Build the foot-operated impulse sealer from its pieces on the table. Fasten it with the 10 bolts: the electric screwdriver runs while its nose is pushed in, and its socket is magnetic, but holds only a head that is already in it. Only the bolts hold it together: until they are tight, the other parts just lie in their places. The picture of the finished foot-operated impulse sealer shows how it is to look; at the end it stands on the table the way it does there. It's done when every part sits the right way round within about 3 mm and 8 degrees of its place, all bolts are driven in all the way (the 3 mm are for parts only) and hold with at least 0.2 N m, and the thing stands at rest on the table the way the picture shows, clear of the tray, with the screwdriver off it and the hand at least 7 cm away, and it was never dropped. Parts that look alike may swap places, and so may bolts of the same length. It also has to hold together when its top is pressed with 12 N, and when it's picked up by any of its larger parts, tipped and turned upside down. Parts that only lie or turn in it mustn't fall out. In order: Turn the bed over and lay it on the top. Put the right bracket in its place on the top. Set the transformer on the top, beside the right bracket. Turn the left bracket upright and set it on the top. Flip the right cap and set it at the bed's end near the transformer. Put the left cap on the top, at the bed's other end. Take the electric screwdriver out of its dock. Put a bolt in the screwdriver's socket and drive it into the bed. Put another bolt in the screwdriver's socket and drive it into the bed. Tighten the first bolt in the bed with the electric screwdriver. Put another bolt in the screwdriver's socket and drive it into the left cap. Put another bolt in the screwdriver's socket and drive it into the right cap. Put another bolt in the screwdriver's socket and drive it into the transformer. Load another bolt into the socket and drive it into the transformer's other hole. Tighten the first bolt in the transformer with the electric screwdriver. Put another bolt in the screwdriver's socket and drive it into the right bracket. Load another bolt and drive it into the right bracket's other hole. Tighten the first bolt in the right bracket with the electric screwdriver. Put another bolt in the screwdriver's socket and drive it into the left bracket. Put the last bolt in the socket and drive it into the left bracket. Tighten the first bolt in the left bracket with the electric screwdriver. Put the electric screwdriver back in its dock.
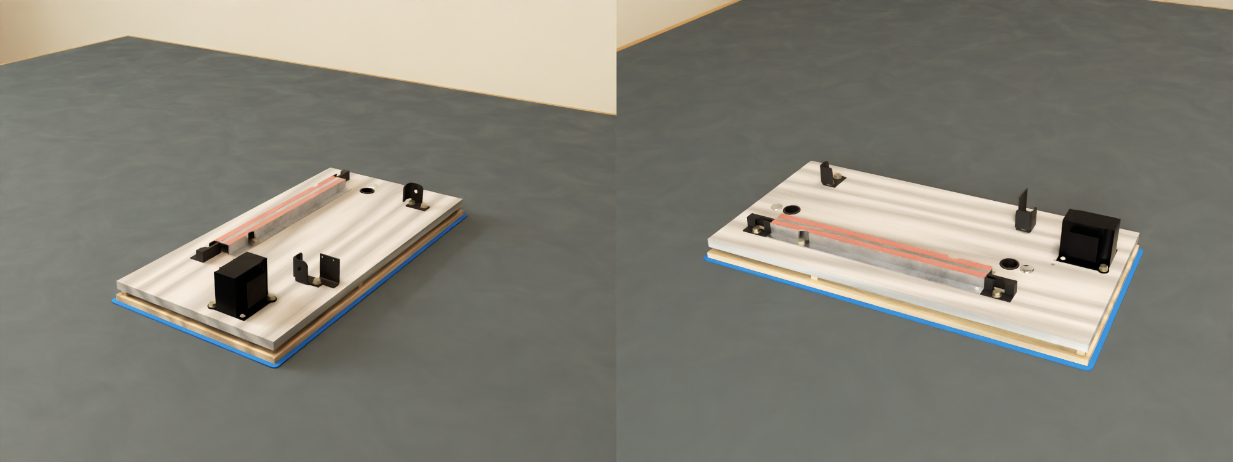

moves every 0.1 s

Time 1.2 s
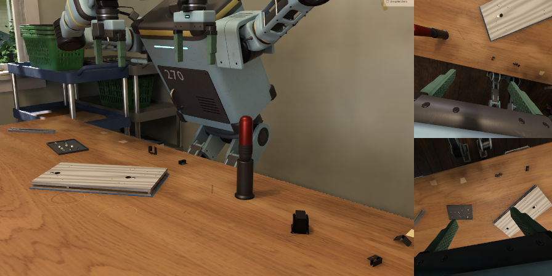C515 R426538586500600500572500430110e381516639 L491532544500600500428500570110e568481548

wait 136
L499500499
L498500497499500502500
L496500495498500504500
L495501494498501505500
L492501492497501506500e504501502
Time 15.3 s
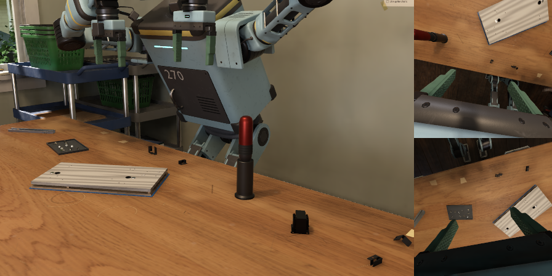C515 R426538586500600500572500430110e381516639 L489532542495600498429498570110e569482548

L490500489496501508500
L489498487495502510500e507504502
L488498485494502511500
L486497483493503512500e508506501
L485496481492503513500
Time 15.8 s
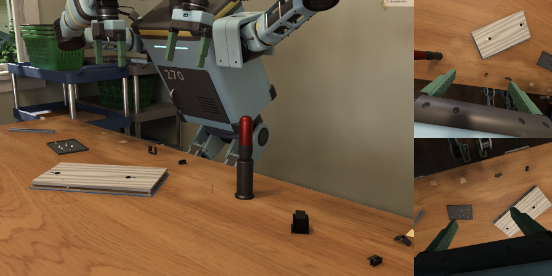C515 R426537586500600500572500430110e381516639 L483532534477597488432493573110e572484549

L484493479491504515500e510508502
L483491478490504516500
L482487478488505516500e510510502
L482485478487506517500e510510502
L482482478486506518500e511512502
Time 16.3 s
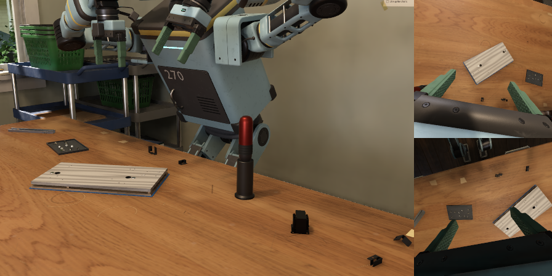C515 R426538586500600500572500430110e381516639 L473526523449582474442490581110e577490550

L483479478484507518500e510514501
L483476480483508518500e510516500
L484472482482509519500e510517500
L486470486480509519500e510518500
L487468490479509519500e509519499
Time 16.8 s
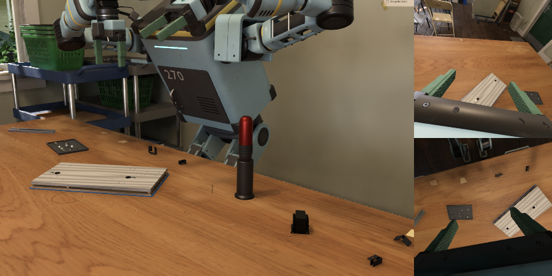C515 R426537586500600500572500430110e381516639 L465512512421548463458501591110e583498550

L489466495478510519500e507520499
L491465499476511519500e507521498
L493464505475512519500e506521497
L495465512475512519500e504521497
L498468518474512519500
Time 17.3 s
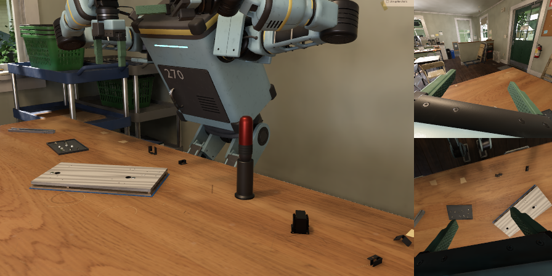C515 R426538586500600500572500430110e381516639 L460493514404501471472530591110e586508549

L501469525473513519500
L503471531472514519500e500520496
L506476536472514519500
L509480539469512518500
L512481541463510518500
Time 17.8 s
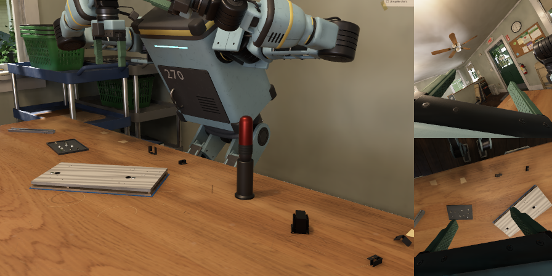C515 R426538586500600500572500430110e381516639 L462479531408461505476567570110e585520547

L514487544460508517500
L513497546460508515500e493513494
L512505547460508514500e491512493
L511513546459509514500e489512492
L510523544460510513500
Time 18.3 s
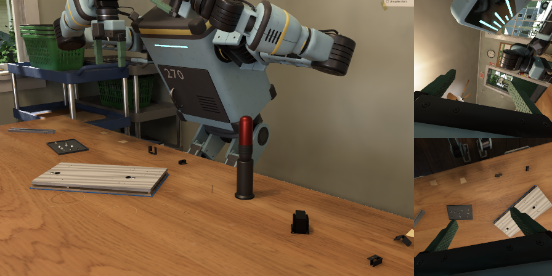C515 R426538586500600500572500430110e381515639 L469478556425459552459590512110e581528543

L510530541461511511500e486508490
L509536536461512510500e486506490
L510539534458513510500e483503489
L507543526460513508500e483501490
L505548517463513506500e483502490
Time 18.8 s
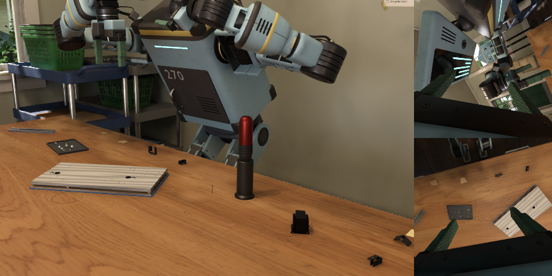C515 R426538586500600500572500430110e381516639 L474498575445498584440570462110e573531538

L505547509464513504500
L505546502465513503500e482498490
L505543496467513502500
L504540491468512500500e484494492
L504537486469511499500
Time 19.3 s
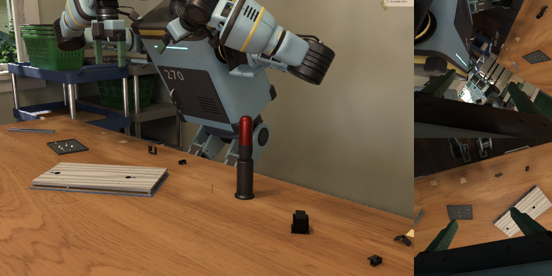C515 R426537586500600500572500430110e381516639 L476522575465550579425535444110e564530533

L504532481470511498500e485491493
L504528478472510497500
L503522476474509496500e486490495
L503518474476508496500
L504514474477508496500e489489496
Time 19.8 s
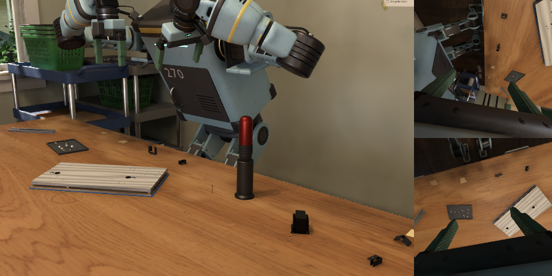C515 R426537586500600500572500430110e381515639 L478536562481585549416511447110e557525530

L504511475479507495500
L504505475481505495500e489490497
L503502477482504495500
L503502480484504495500
L503500482487503495500e494492499
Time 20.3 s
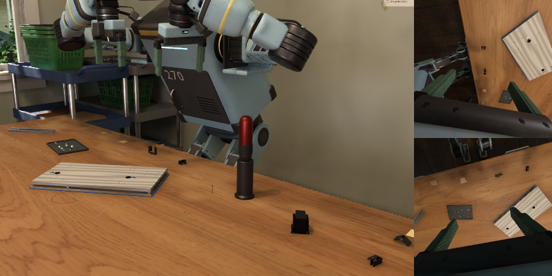C515 R426537586500600500572500430110e381516638 L480540550493598518411502454110e551521528

Re500499500 L503498484489502496500
L503498487490502497500e497493500
Re500504499 L503499490492501497500
L501496492494501498500e499492500
L501501495497501498500
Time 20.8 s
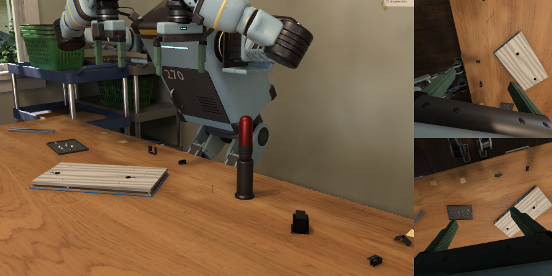C515 R426538586500600500572500430110e381516639 L481539543500600502410501456110e549519528

L500498497498500500500
hold
hold
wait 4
R500500499
R500500498499499500500
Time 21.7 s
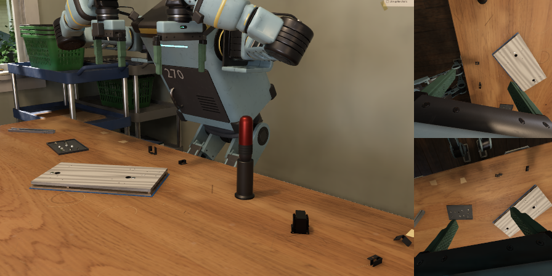C515 R426538585500600500572500430110e381515639 L481538542500600500410500456110e549518528

R500501497498497500500
R500501496497496500500
R499501495496495500500
R499500493495494500500
R499500492494493500500e497498504
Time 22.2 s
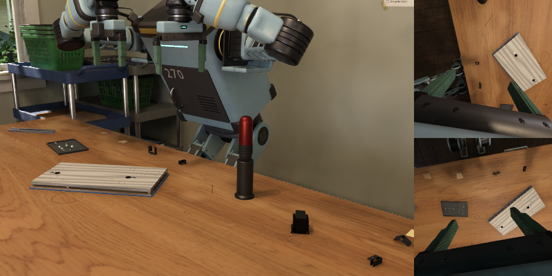C515 R426538583500600494577496436110e380516639 L481538542500600500410500456110e549518528

R499500491493491500500
R499501490493490501500
R499501488492489501500e497500503
R499499487491488502500
R498498486490487503500
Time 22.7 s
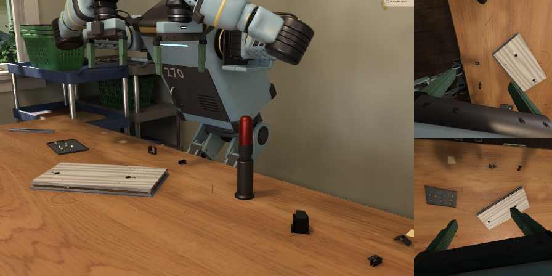C515 R425538577501598480588490454110e378516641 L482539542500600500410500456110e550517528

R498497485489485504500e495499505
R498496484488484505500
R498494484487483506500
R498492483486482507500e494498508 L500498499
R497493483486481508500
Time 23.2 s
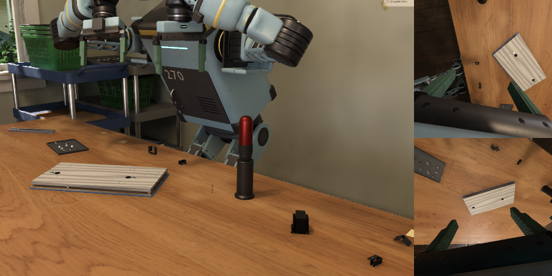C515 R424535568501591458599492485110e376516644 L482538542500600500410500456110e549518528

R498491483485481510500
R498490483485480512500
R498487483484479514500e494498509
R499485484483478516500 Le500499500
R500483485482478517500e493499509
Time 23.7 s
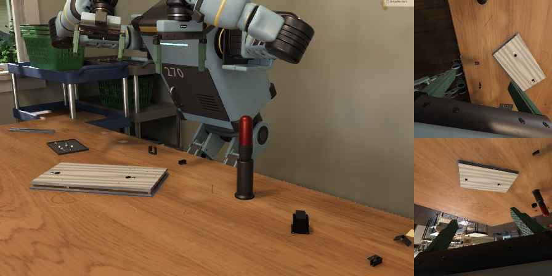C515 R423528559502575434596518523110e373515648 L481538542500600500410500456110e550517528

R501484487483478519500
R501477488481478522500 L500498500
R503478490481478524500
R504478492480478526500
R506477494480479528500
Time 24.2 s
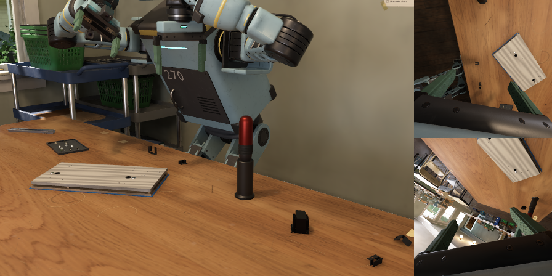C515 R424518553508550414563565543110e369515653 L482538542500600500410500456110e549518528

R507477497479480529500
R509474500478480531500
R512469502474480533500
R513461502470482532500
R514457504468485525500e495501510
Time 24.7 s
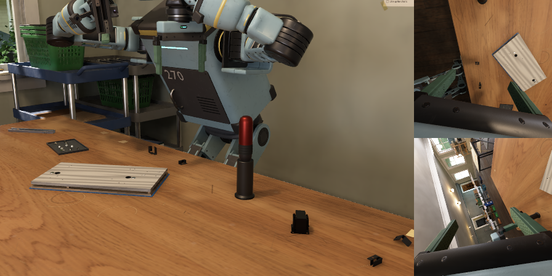C515 R430501553522515404499599515110e366515659 L482538542500600500410500456110e549518528

R515457508470487518500e496498509
R518463513473486516500e496496509
R521471517475485517500e497496509 Le500499500
R524480522477484519500e497496509
R525490526480483522500 Le501497501
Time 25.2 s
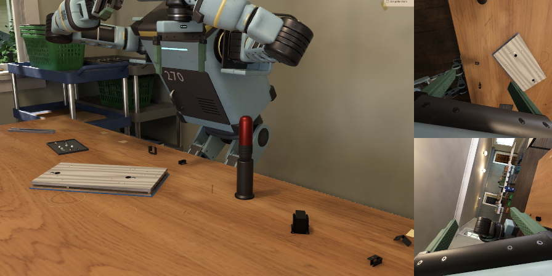C515 R440483561549480415469587461110e364512664 L482538542500600500410500456110e549518528

R523501529482483524500
R518503533483483525500
R511510535486484524500e493499517
R504513537488485524500 Le500500500
R499518537489486524500
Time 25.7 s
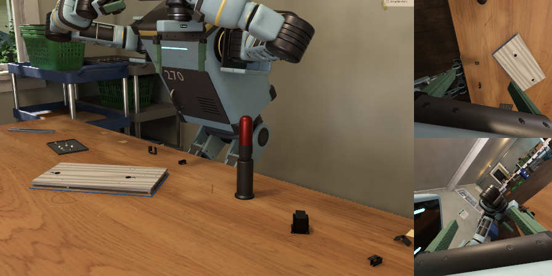C515 R448486579580488441454551428110e361511672 L481538542500600500410500456110e550516528

R495525535491487524500e493506520
R492525534492488525500e494504520 Le499499500
R487531531494490525500e495504520
R482535529496491525500e496505520
R478534528497491526500 Le499499500
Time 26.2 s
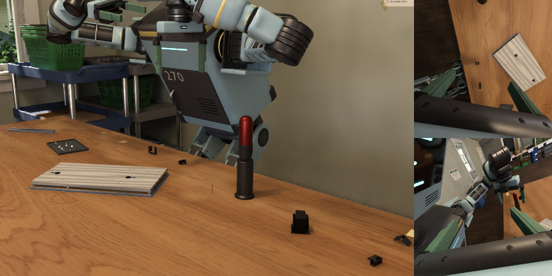C515 R443502597588521458454518413110e358513684 L482539542500600500410500456110e549518528

R475535527498492526500e497502519
R472533526499493525500e498505517
R467536524502495524500 Le500501500
R465531523503496524500e499502517
R464528524504497524500 Le501496501
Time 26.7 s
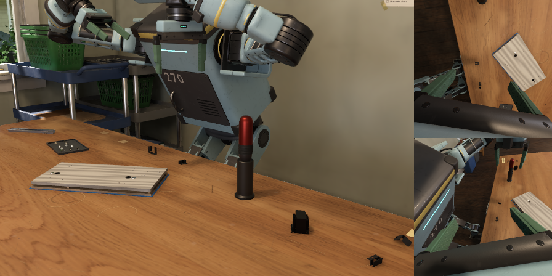C515 R426520610573559467461497408110e357514695 L481538542500600500410500456110e549518528

R462529523506498522500e499505514
R461523523506498521500
R461523523506499520500e500504513
R462518523507500519500
R464515523507501517500
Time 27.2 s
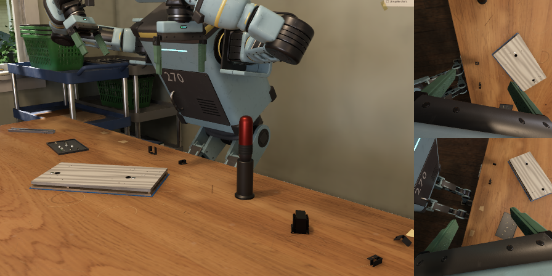C515 R405533623545586476465493407110e357515703 L481538542500600500410500456110e550517528

R466513523507501516500e501502512
R467510523507501515500
R469507522508502514500
R472506521508502512500e501502508
R475504519507502511500
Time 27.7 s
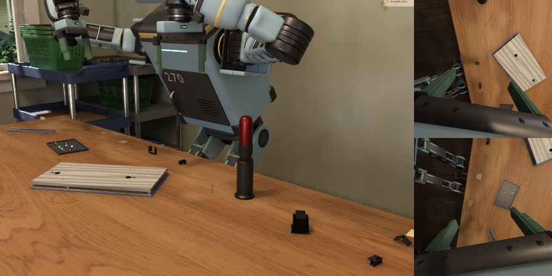C515 R387538635520597487464495407110e358516710 L482539542500600500410500456110e550517528

R478502518506502510500
R481501517505502509500
R483501516505502507500
R486500513505502506500
R488500510504502505500
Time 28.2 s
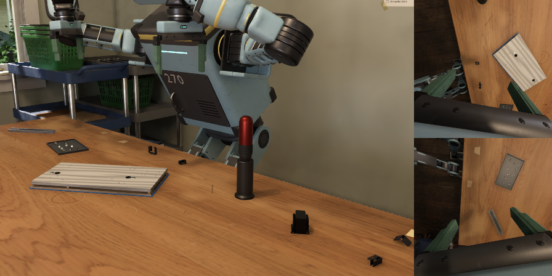C515 R377538644505600497460499408110e358516714 L482538542500600500410500456110e549518528

R491500509503501504500
R494500507502501503500
R496500504501501502500e499503500
Le500499500
hold
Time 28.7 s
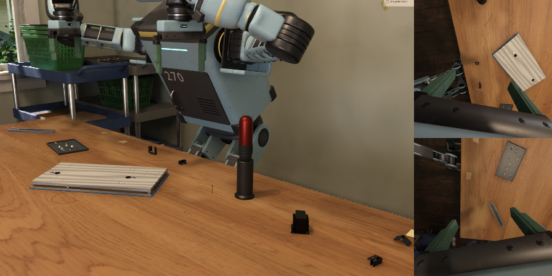C515 R374538647500600499459499409110e358517715 L482538542500600500410500456110e550517528

hold
hold
hold
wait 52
R497503501501499501490
R490511501501499502500e502499506
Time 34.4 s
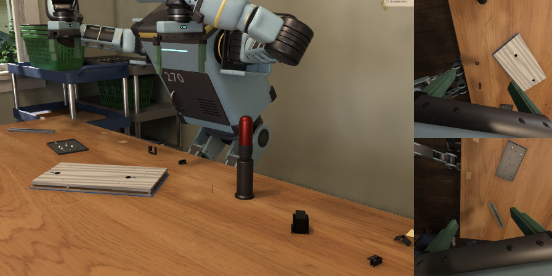C515 R374539647499600500459500409106e358518715 L482538542500600500410500456110e549518528

R482521502501498504475e503498513
R473529503502497506500e504501514
R469533503502496507476
R468535502502496508500
R468534501502496508480
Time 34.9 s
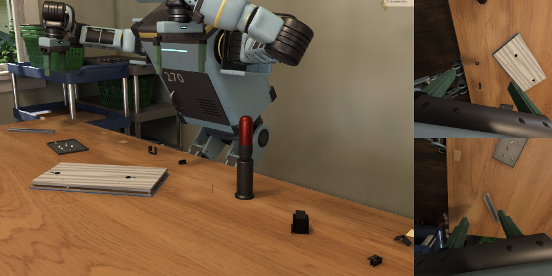C515 R360554648489599503465499406062e360520721 L482538542500600500410500456110e549518528

R469535502503496508500
R469535502503496508493
R468534502502496508500
R468533502502496508500e501507503
R468532503503496508500
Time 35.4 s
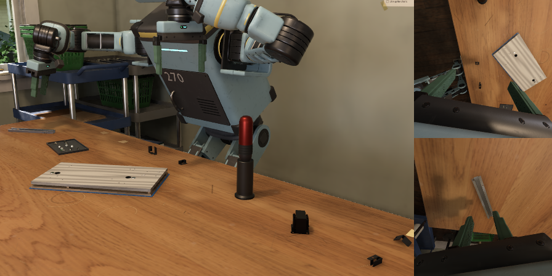C515 R343573649474596507472499404041e360526722 L482538542500600500410500456110e549517528

R472528503502497507500
R479521502502498505500
R487513501501499503500
hold
R499501500
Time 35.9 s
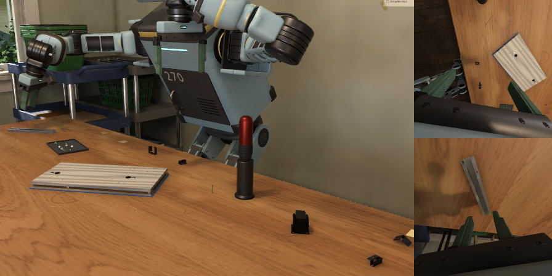C515 R333583650467594509475501403041e360529722 L482538542500600500410500456110e550517528

hold
hold
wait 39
R500502500500499499500
R500510500499499494500
R500520499497498488500
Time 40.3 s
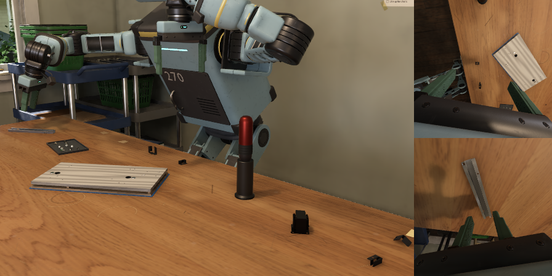C515 R333585650473596507476501403041e360529722 L482538542500600500410500456110e550517528

R500528499496497483500
R501531500495496481500
R501525500496497484500
R501516500497498489500
R501507500
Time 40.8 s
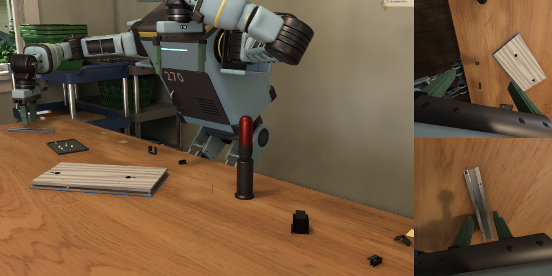C515 R333598650499600500482500402041e360533722 L482538542500600500410500456110e550517528

hold
R500500500500500500500
hold
hold
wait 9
R500504501
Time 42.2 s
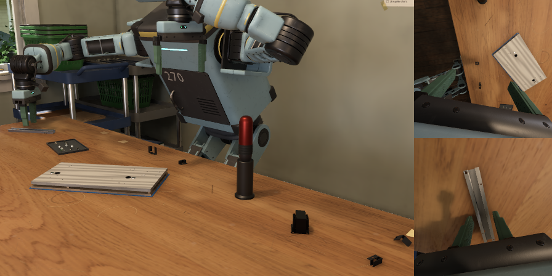C515 R333598650499600500482500402041e360533722 L482538542500600500410500456110e550517528

R499511501500500499500
R499515501500501499500
R500514501
R500509501
hold
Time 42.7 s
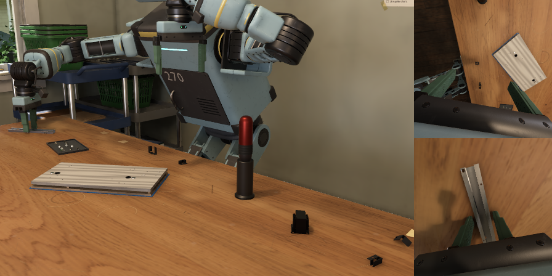C515 R333604651500600500481500402041e360535721 L482538542500600500410500456110e550517528

R500501500
hold
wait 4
R500500500500500500460
hold
hold
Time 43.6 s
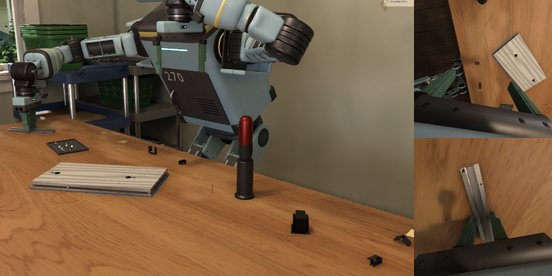C515 R333604651500600500481500402029e360535721 L482538542500600500410500456110e550517528

hold
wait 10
R500492500
R501481499
R510476490496502496500
R523478478491505490500
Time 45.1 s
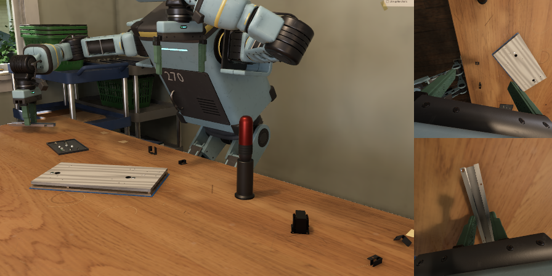C515 R336597648504600496479497402029e360534722 L482538542500600500410500456110e550517528

R533481469488507485500
R539483465486507483500 L500500500500500500490
R540484465486507483500 L493504503503499503500
R540485465486508482500 L484509508508498508472e505502501
R541485464487508481500 L475514513513496513500
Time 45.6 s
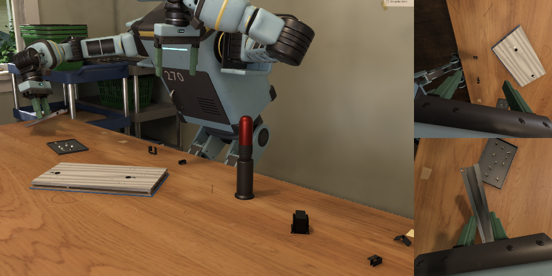C515 R357587629532590469462483409029e360535721 L477541544492599508411496454082e550518528

R540485464487507481500 L467517517518494517478
R540487465487507481500 L462520519521494518500
R540485466487507480500 L461519520521494519478e507517501
R541486465488506479500e499514491 L461518520522494519500
R541487465488505479500 L462516520523495519482
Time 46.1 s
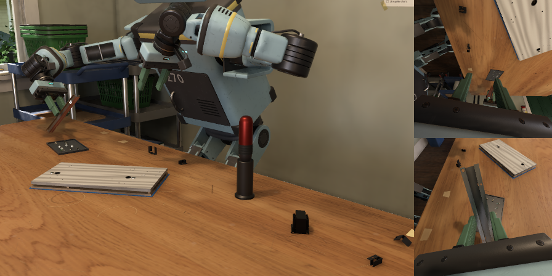C515 R379579610556563446444481419029e360542717 L457551555459581541419488442039e553526529

R539487464488505479500 L462515519523495519500
R540493466489504478500 L463518519523495518495
R540492466489504478500 L463515519524496518500
R539491466489504479500 L463514518524496517500
R537491467490503479500e509533476 L464515517524497517500
